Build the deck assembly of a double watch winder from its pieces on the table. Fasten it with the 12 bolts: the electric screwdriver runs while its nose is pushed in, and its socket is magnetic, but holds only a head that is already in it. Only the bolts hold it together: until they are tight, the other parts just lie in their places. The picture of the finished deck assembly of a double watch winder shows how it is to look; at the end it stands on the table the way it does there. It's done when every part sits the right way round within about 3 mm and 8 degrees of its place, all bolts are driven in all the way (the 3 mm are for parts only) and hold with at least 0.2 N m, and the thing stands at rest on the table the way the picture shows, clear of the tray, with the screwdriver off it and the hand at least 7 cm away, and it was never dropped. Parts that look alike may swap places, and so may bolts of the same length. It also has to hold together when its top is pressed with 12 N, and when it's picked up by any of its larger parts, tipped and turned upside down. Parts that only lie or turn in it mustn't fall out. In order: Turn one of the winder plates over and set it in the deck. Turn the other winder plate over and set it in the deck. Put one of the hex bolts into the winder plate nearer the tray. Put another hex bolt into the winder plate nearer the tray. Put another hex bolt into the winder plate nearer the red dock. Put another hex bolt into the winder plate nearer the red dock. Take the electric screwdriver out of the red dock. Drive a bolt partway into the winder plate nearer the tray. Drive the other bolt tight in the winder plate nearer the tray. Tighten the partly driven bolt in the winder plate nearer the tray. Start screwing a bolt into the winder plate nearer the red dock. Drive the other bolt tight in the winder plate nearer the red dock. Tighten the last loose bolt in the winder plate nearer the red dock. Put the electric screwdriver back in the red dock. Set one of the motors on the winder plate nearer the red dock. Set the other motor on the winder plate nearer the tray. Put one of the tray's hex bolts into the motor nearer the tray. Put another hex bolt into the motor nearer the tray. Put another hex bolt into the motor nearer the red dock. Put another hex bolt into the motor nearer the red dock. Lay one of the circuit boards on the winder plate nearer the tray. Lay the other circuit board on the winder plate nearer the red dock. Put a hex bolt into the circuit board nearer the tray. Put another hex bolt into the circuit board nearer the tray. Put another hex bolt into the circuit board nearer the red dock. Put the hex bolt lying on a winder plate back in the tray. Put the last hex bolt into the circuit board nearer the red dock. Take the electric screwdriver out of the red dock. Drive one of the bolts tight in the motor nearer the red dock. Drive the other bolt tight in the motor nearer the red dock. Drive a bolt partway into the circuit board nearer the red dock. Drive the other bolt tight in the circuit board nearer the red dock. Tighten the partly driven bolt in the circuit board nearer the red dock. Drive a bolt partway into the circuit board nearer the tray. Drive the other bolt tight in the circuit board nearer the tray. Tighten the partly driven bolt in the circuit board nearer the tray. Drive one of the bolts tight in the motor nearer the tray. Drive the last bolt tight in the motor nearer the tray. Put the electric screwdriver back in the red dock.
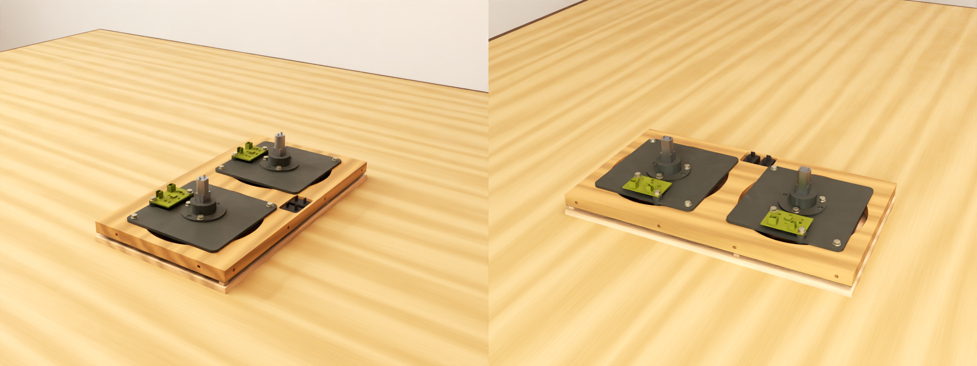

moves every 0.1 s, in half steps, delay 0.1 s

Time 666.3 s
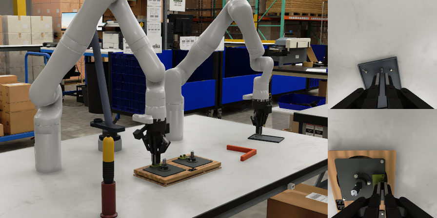C510 R492617636501600502430499572005e450469633 L613621769499600500568501574009e578481732

hold
hold
hold
hold
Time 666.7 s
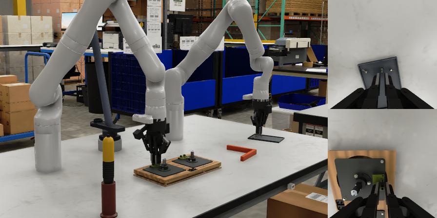C510 R492617636501600502430499572013e450469633 L613621769499600500568501574009e578481732

L500500500500500500503
R500498500 L496502501500502500503
R499492499 L490504504500502500490
R499482499 L488508505500502500500
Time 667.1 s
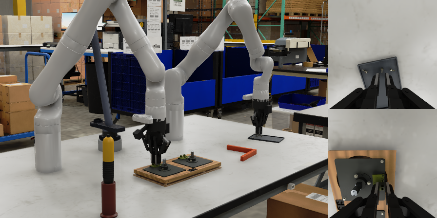C510 R492617636500600502430499572013e450469633 L612621769499600500568501573006e578481733

R499472499 L490510507
R500460500 L491510505
R500456500 L491508505
R499466501 L488506505
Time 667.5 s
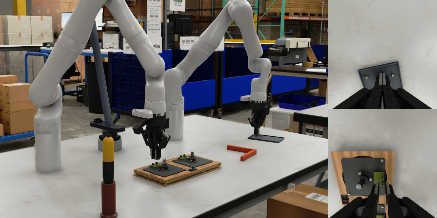C510 R492610636501600502431499572013e443465633 L611623770500600500569501573000e578481734

R501480501 L483506508
R503490500 L481504506
L483504505
L489502502
